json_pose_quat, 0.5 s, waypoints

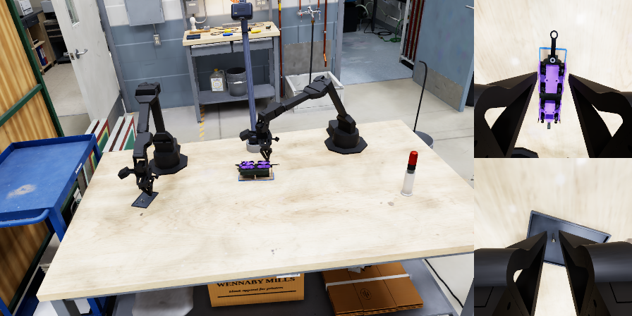R 335 -525 26, 0 0 -100, 100 -3 0, 15. L 277 26 112, 0 2 -100, 99 -14 0, 40. Camera 1719 -132 1003, -85 1 -52, 7 99 -9
{"right": {"position": [0.335, -0.525, 0.026], "rotation": [0.001, -0.718, -0.696, 0.002], "gripper": 0.015}, "left": {"position": [0.277, 0.026, 0.112], "rotation": [0.006, -0.754, -0.656, -0.006], "gripper": 0.040}}

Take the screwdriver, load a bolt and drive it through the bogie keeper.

{"right": {"position": [0.335, -0.526, 0.022], "rotation": [-0.001, -0.719, -0.695, 0.002], "gripper": 0.012}, "left": {"position": [0.277, 0.026, 0.113]}}
